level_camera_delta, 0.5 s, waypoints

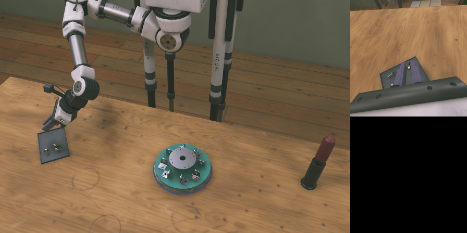R -456 802 780, -74 67 -8, -10 0 99, 14. Base. Camera 869, -1 70 71, 100 1 0

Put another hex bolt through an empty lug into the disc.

R603484458511432475486 B500500500
